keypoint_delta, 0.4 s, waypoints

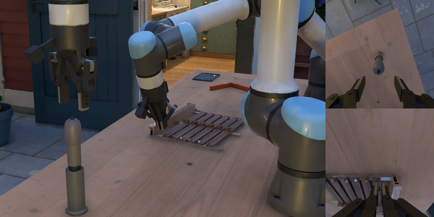R 1 454 1331, 20 92 33, -87 1 50, 6. L -180 257 904, 0 100 0, -71 0 70, 63. Camera 513, 0 29 96, 100 -1 0

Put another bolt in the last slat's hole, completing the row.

R501504500495500503505500497 L500500500501501500500501499
